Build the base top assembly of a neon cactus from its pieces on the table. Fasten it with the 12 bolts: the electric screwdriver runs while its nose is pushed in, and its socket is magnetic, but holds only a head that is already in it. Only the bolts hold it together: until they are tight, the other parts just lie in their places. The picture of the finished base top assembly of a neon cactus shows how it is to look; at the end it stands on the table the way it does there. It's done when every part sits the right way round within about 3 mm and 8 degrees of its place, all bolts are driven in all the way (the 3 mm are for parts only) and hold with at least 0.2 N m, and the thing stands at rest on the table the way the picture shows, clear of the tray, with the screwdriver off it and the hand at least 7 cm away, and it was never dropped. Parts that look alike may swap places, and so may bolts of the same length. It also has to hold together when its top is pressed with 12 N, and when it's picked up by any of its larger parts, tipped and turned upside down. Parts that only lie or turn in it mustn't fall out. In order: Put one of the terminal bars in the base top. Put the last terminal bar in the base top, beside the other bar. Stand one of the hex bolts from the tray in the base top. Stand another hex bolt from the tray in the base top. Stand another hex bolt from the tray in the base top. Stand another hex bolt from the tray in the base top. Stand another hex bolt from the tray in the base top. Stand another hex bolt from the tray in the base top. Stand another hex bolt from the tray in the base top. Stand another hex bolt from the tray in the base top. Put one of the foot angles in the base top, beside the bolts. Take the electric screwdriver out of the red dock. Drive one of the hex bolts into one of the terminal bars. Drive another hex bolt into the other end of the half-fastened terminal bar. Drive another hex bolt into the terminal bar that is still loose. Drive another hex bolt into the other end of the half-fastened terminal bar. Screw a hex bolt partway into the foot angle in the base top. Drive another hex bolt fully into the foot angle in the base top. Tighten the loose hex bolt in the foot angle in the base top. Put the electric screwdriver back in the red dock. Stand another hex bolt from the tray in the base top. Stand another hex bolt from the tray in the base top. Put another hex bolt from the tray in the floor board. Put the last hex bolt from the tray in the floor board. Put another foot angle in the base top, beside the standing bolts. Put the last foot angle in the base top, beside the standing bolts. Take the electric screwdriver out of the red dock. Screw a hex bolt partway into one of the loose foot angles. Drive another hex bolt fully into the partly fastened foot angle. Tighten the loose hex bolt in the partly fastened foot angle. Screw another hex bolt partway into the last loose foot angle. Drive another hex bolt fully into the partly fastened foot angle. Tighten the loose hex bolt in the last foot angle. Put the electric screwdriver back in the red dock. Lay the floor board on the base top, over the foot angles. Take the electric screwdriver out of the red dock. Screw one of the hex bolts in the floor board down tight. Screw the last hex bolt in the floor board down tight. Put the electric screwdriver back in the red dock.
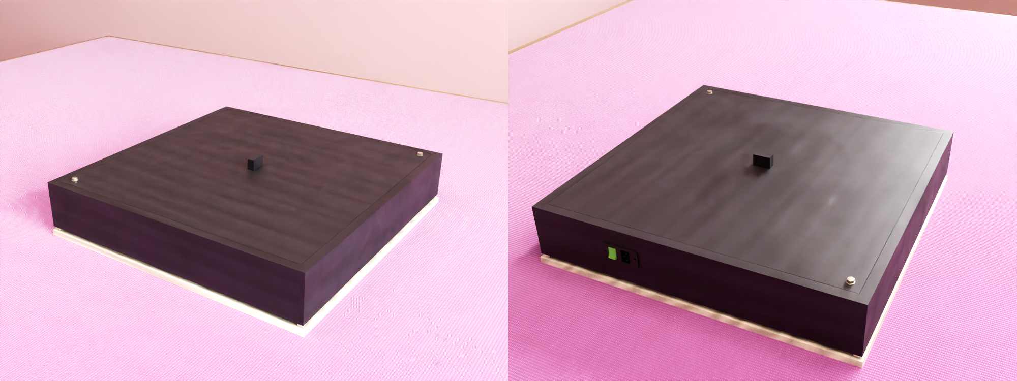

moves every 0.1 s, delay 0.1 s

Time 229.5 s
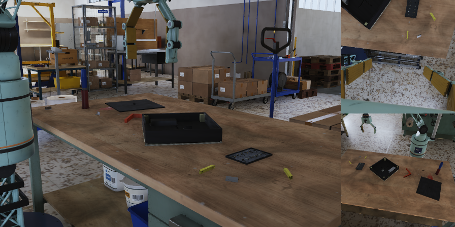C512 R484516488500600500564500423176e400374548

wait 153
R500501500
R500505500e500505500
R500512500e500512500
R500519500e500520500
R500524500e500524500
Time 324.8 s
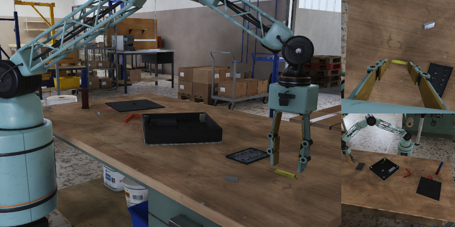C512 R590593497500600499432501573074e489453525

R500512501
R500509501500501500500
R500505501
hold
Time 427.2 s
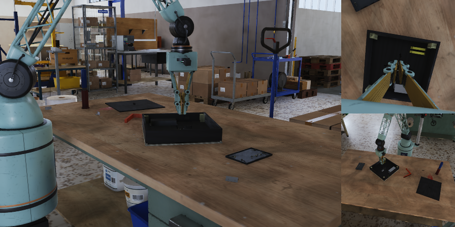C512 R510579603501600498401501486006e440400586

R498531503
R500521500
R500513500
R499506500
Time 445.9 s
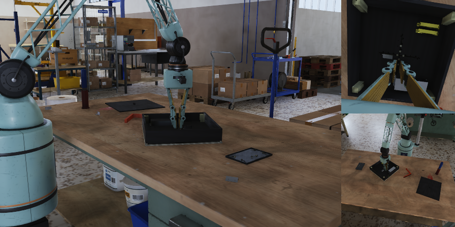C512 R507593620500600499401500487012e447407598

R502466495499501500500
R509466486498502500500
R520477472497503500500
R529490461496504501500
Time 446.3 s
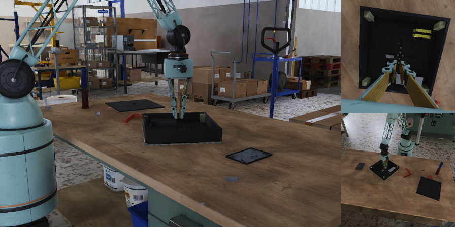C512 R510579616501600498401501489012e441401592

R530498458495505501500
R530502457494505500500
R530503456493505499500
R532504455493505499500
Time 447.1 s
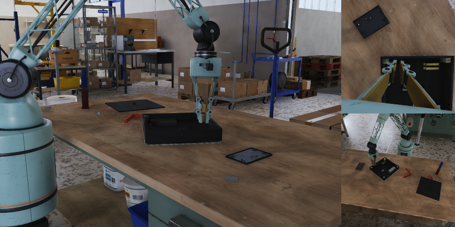C512 R536579579498599485400499504012e458411578

R531503456493504499500
R531503456493505499500
R531502457493505499500
R531502457493505499500
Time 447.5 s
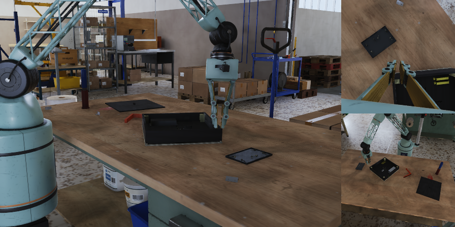C512 R549579560496598478401498511012e467419571

R533503456493504499500
R533506456493504499500
R531506457493504499500
R527511462493504499500
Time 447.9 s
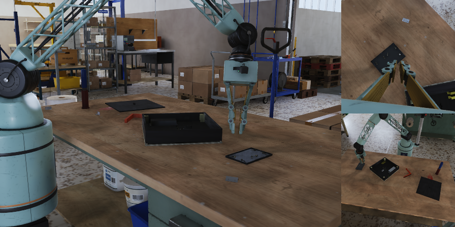C512 R563580542493596472402498519012e476428564

R521520470494503499500
R513525481
R505522491497500499500
R502514497
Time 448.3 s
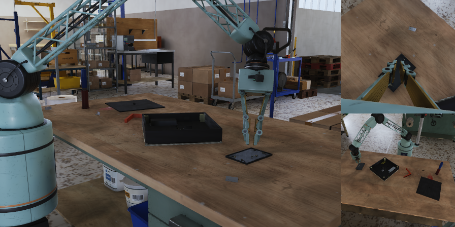C512 R570588531491594468403498523012e484438560

hold
hold
hold
hold
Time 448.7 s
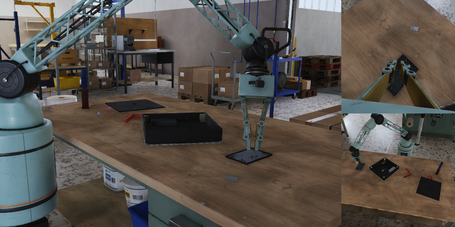C512 R570590531492594466403500523012e484438561

hold
hold
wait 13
R500502500500500500503
R501508503500500500503
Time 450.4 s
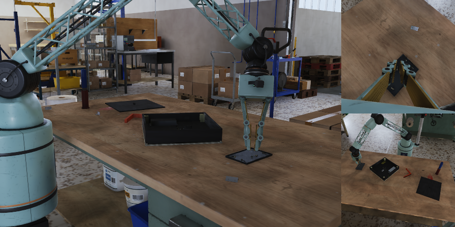C512 R570591531492594466403500522013e484438561

R501513506500500500503
R502513506500499500496
R501510503
R501507501
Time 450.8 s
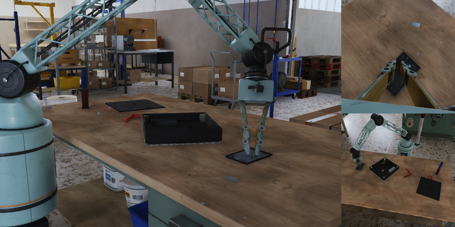C512 R571596533492594466402500522016e487441562

R500505500500500500505
hold
hold
hold
hold
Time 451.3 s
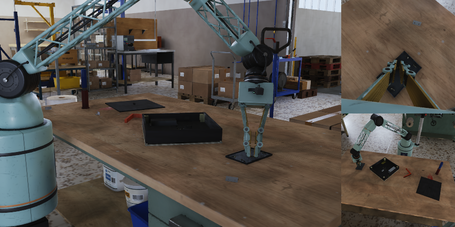C512 R571597533492594466402500522011e487442562

hold
R500501500
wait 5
R500501500500500500494
R500501500500500500494
R500501500500500500494
R500501500500500500493
hold
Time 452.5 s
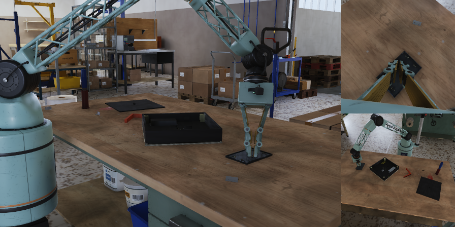C512 R571597533492594466402500522006e487442562

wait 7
R500498500
R500491500
R495484504
R485480515500498500500
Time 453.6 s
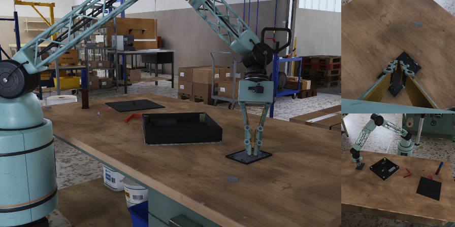C512 R570593533492594466402500522006e485440562

R475482527500496500500
R467484534500495500500
R464487536500495501500
R463488538501495502500
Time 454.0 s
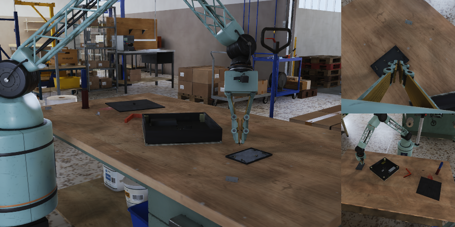C512 R557587547497594465401502514006e474426571

R463489538501495503500
R463488537501496503500
R465488537501496502500
R466488538501495502500
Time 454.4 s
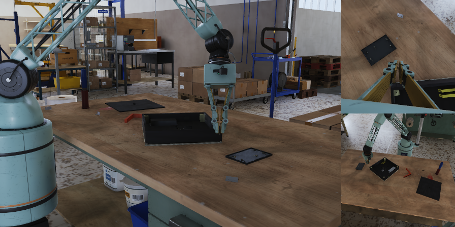C512 R542581563500593464400502506006e463416580

R465489538501495502500
R465489537501495502500
R465489537501495502500
R466489537501496503500
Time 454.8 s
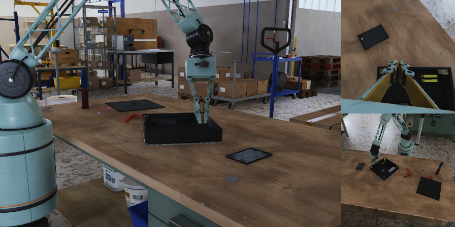C512 R526577579503593464400502497006e450408589

R466492538501496503500
R467501537501496502500
R471512532501496502500
R481525521501497502500
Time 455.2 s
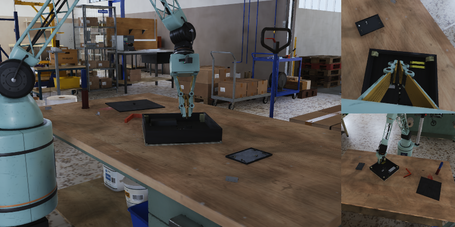C512 R512577595505593464401502490006e442404598

R490531511
R496527504
R499517501
hold
